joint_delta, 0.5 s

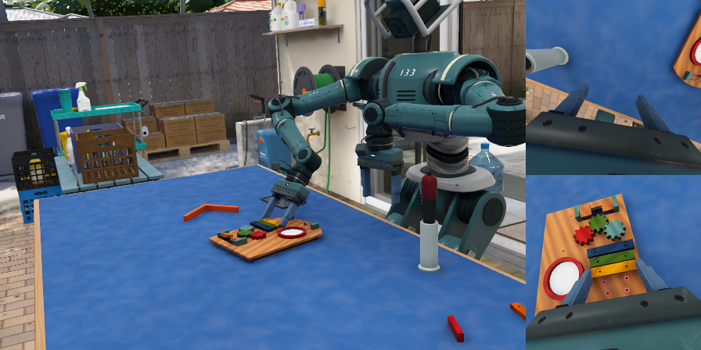R joints 77 30 -112 108 -158 61 93, 503 -64 33, 67 15 -73, 23 -97 0, 76. L joints 74 62 -79 132 -97 93 82, 331 221 142, 0 0 -100, 21 -98 0, 85. Torso joints 363. Base. Camera 1080 1294 520, -37 -90 -23, -92 39 -7

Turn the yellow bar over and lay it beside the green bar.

R521507514521529515484515 L542495536503563543509500
